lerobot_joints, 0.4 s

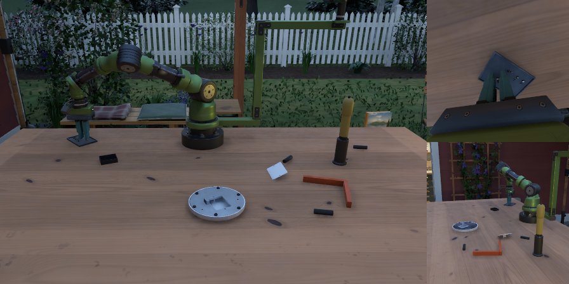R joints 51 61 -63 90 35 79 32, -4 -476 30, 0 0 -100, -4 -100 0, 13. Camera 1311 31 539, -92 1 -38, 1 100 0
{"j1.pos": 51.3, "j2.pos": 60.8, "j3.pos": -63.0, "j4.pos": 89.9, "j5.pos": 35.3, "j6.pos": 79.2, "j7.pos": 32.4, "grip.pos": 14}

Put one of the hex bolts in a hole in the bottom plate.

{"j1.pos": 51.0, "j2.pos": 61.5, "j3.pos": -63.3, "j4.pos": 90.6, "j5.pos": 36.5, "j6.pos": 78.9, "j7.pos": 34.6, "grip.pos": 13}
